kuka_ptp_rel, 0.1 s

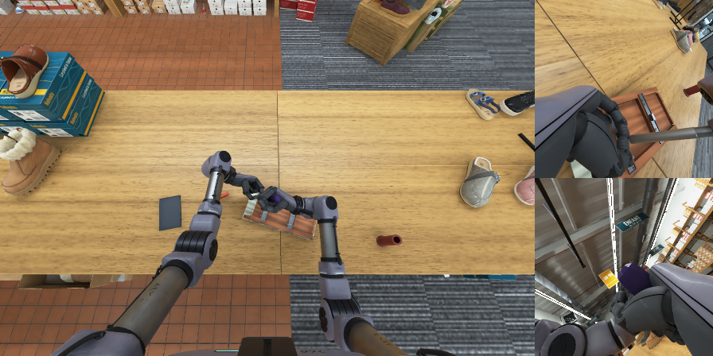R joints -2 -5 93 110 -87 -18, 343 34 1054, -52 83 18, 79 39 48, 0, tips 35 64 102, 21 39 66, 5 38 66, -11 34 62, -26 31 59. L joints 28 -6 53 47 -99 -3, 429 37 860, -80 -48 -35, -59 63 50, 0, tips 16 -41 108, 21 -50 109, 5 -44 66, -12 -42 58, -27 -39 53. Torso joints 558. Base. Head 0 69. Camera 216 0 1645, 36 0 -93, 0 -100 0

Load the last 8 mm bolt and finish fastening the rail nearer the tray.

R: PTP_REL {A1 -0.08, A2 0.01, A3 0.06, A4 0.00, A5 0.00, A6 0.00}
R: SET_middle({middle_x 0.0, middle_y 0.1, middle_z -0.9})
L: PTP_REL {A1 -0.11, A2 -0.01, A3 0.13, A4 -0.01, A5 -0.03, A6 0.03}
L: GRIP(0.1)
